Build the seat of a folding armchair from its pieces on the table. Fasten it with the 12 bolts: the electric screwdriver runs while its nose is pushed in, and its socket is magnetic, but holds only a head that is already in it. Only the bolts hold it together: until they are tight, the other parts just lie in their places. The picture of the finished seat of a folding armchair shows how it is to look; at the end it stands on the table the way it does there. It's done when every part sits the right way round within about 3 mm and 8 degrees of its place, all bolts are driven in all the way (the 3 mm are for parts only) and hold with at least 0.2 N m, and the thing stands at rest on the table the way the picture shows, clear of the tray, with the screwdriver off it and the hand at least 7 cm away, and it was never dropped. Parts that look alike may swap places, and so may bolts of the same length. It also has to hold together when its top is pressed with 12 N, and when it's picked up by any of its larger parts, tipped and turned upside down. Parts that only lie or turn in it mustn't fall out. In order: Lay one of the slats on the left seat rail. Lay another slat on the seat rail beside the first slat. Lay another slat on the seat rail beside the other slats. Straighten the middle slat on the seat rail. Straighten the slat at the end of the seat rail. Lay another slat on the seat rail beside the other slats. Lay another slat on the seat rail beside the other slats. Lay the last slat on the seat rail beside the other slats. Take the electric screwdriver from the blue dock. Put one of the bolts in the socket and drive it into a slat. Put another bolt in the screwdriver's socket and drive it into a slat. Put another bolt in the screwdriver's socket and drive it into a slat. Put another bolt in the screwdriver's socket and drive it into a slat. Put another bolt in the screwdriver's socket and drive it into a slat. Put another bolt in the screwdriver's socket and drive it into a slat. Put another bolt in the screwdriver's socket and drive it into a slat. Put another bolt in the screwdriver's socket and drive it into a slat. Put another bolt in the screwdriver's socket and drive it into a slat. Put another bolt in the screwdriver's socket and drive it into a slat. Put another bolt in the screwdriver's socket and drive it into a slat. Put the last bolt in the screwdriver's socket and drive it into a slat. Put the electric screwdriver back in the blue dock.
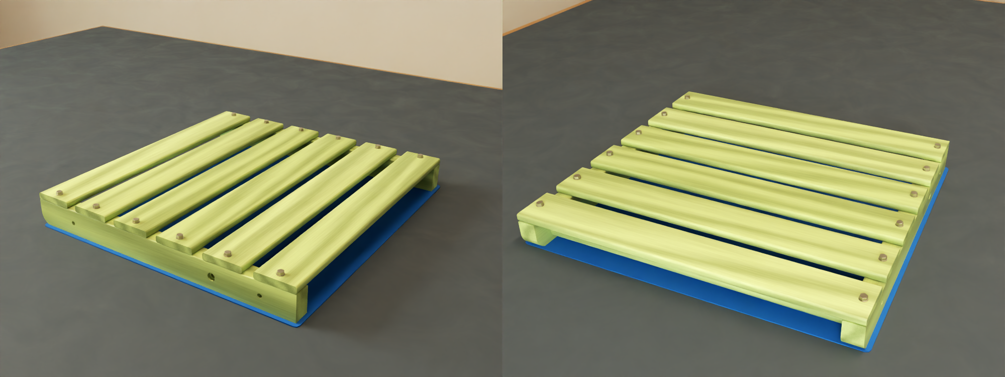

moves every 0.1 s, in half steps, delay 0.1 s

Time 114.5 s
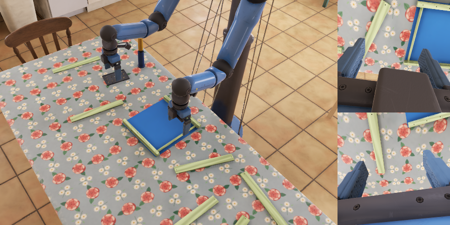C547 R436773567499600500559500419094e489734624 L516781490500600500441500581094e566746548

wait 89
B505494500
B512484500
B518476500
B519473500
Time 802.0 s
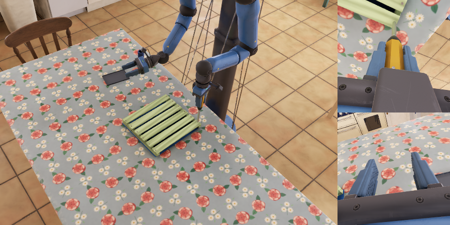C547 R443810613408517464463500593058e532756691 L547806549502600498560501580029e605754603

L498500503500500497500
L498500499
hold
L503498500
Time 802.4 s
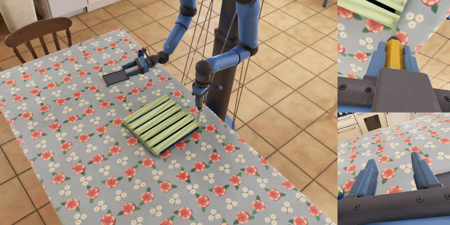C547 R443810613408517464463500593058e532756691 L546807550503600498560500580029e605754602

hold
hold
hold
hold
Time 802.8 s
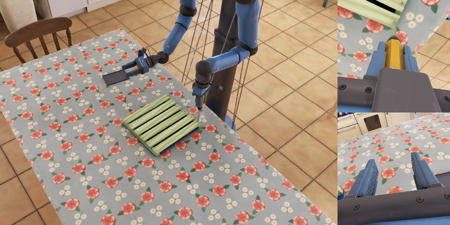C547 R443810613408517464463500593058e532756691 L546807550502600498560500580029e605754602

hold
hold
L501502498
L501504498
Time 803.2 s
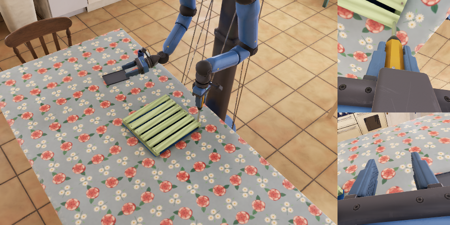C547 R443810613408517464463500593058e532756691 L546807550502600498560500580029e605754602

L503506500
L503512500
L503512500
L503510500
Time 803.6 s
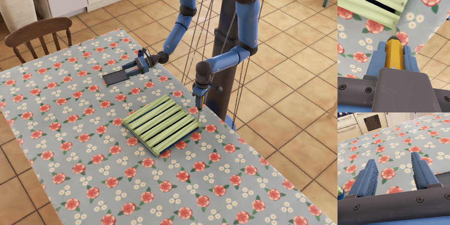C547 R443810613408517464463500593058e532756691 L546808549502600498560500580029e605754603

hold
L502508501
hold
L501508498
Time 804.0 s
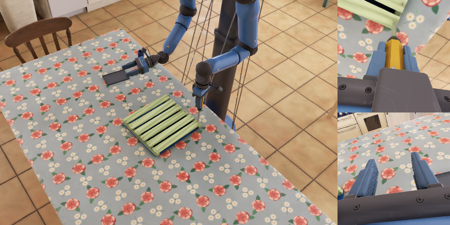C547 R443810613408517464463500593058e532756691 L546808550502600498560500580029e605754603

hold
hold
L503508500
hold
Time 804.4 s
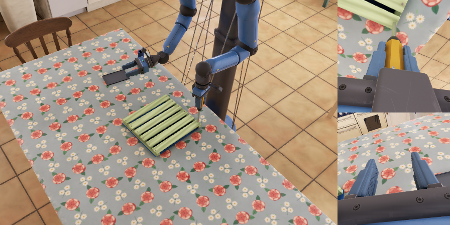C547 R443810613408517464463500593058e532756691 L546808549502600498560500580029e605754602

hold
hold
hold
hold
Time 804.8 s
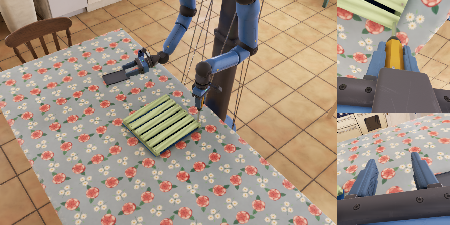C547 R443810613408517464463500593058e532756691 L546808549502600498560500580029e605754602

hold
hold
L503508500
hold
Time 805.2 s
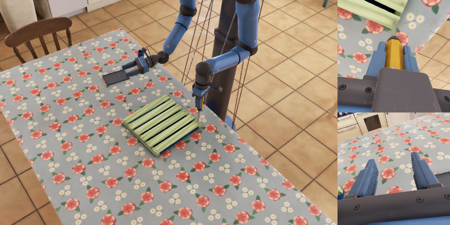C547 R443810613408517464463500593058e532756691 L546808549502600498560500580029e605754602

hold
L502508501
hold
L501508498
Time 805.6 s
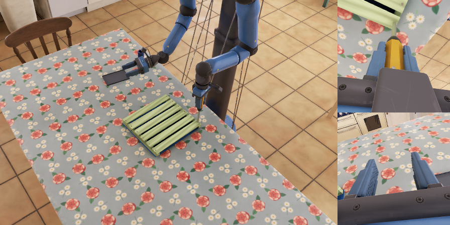C547 R443810613408517464463500593058e532756691 L546809550502600498560500580029e605754602

L503508500
L503508500
hold
hold
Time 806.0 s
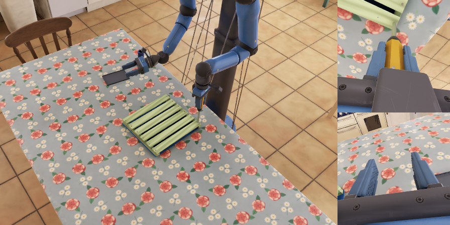C547 R443810613408517464463500593058e532756691 L546809550502600498560500580029e605754602

L503508500
hold
hold
hold
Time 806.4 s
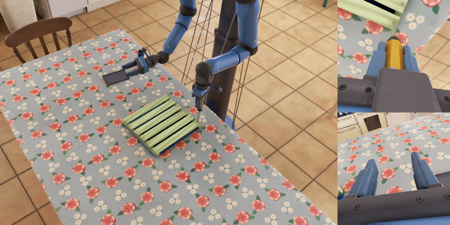C547 R443810613408517464463500593058e532756691 L546809549502600498560500580029e605754602

hold
L502508501
hold
hold
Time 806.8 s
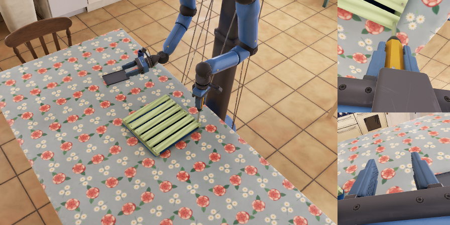C547 R443810613408517464463500593058e532756691 L546809550502600498560500580029e605754602

L503508500
hold
hold
hold
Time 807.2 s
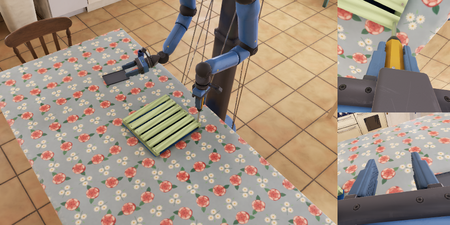C547 R443810613408517464463500593058e532756691 L546809550502600498560500580029e605754602

hold
hold
hold
hold
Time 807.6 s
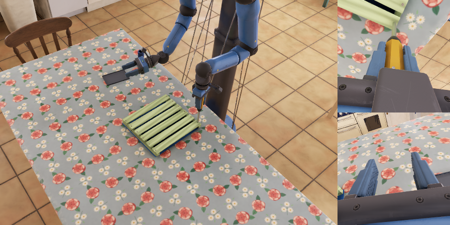C547 R443810613408517464463500593058e532756691 L546809550502600498559500581029e605754602

hold
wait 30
L503506500
L503492500
L501474498
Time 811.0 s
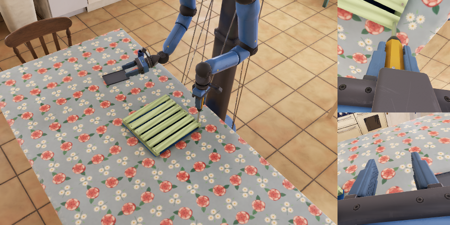C547 R443810613408517464463500593058e532756691 L546808550502600498560500580028e605754602

L500470500
L499470502
L499482502
L500492500
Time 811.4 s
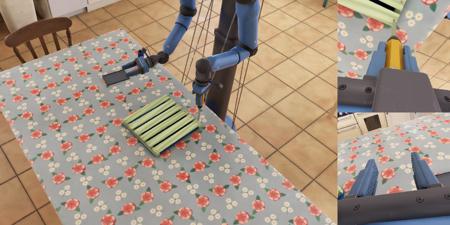C547 R443810613408517464463500593058e532756691 L546803550503600498560500580029e605755602

hold
L500498500
hold
hold
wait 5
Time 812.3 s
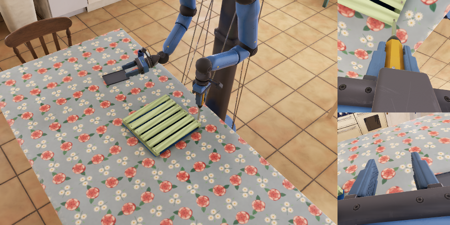C547 R443810613408517464463500593058e532756691 L546803550503600498560500580029e605755602

hold
B500494496
B500482488
B500470480
B500461475
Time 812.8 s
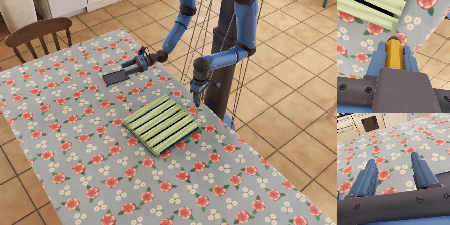C547 R440809619407517466466500594058e531756694 L542803553502600498562500579029e602755604

B500455471
B499453469
B499455469
B499460472
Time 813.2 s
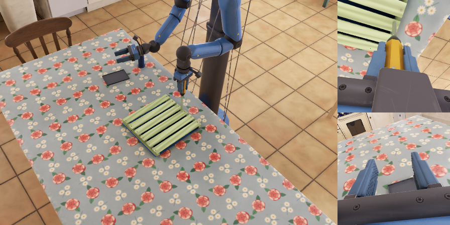C547 R425810652405518476475501597058e524756718 L519803576503600497569500572029e585755620

B500468478
B500479486
B500491493
B501492494
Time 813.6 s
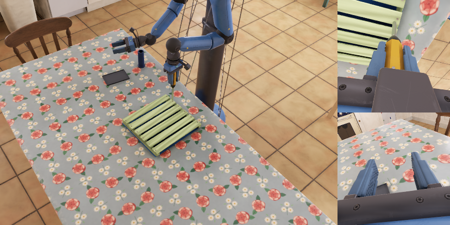C547 R420810667404518480480501598058e522756728 L511803587503600497573500569029e578755627

B504482488
B506469479
B507459472
B508451468
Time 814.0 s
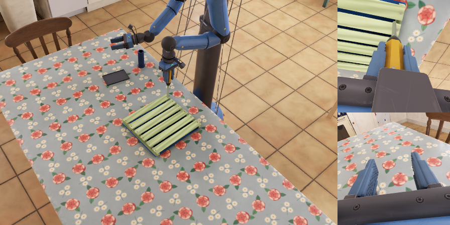C547 R414809682402517486486500599058e518756739 L500803596502600498577500564029e568755635

B508449467
R500500504500500500500 B507452468
B506461473
B505472480
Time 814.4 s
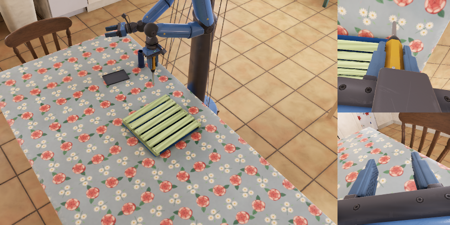C547 R403810715402518495495501600058e513756759 L480803622503600496582500557029e553755651

R506494489 B503485489
hold
hold
hold
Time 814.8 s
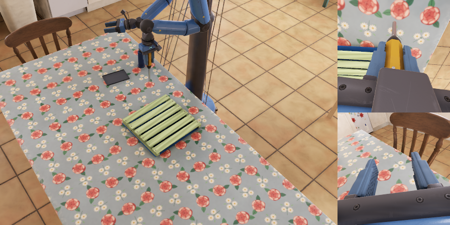C547 R402810720402518497497500600058e512756762 L478803625502600497583500555029e551755654

hold
hold
hold
hold
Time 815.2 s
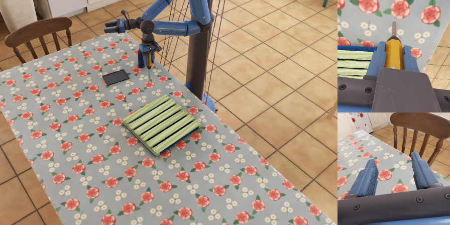C547 R402810719402517497497500600058e512756762 L478803625502600497583500555029e551755654

hold
hold
hold
hold
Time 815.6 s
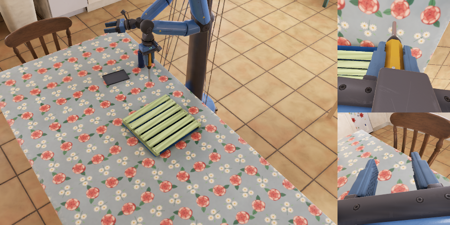C547 R402809719402517497497500600058e512756762 L478803624502600497583500555029e551755654

hold
L500494508
L496484528501496502500
L491474552505492506500
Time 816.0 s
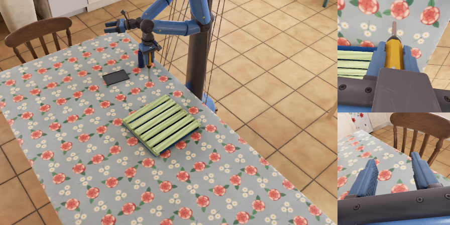C547 R402810720402518497497500600058e512756762 L477802626502600497583500555029e551755653

L486462573506488508500
L484454587507486511500
L482450595509486511500
L481452597509488511500
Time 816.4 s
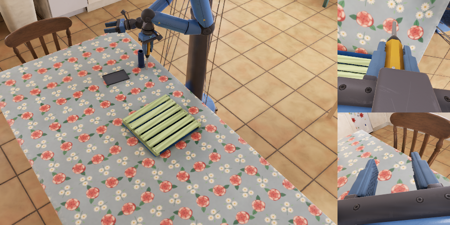C547 R402809719402517497497500600058e512756762 L474794643495600500578503563029e554754646

L480456594509488511500
L481462590508488509500
L481480582505492506500
L480494571503496503500
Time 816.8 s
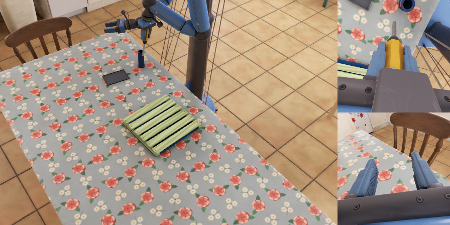C547 R402810719402517497497500600058e512756762 L470786665487599504571506570029e546756634

L483500556
L488500538
L496500520
hold
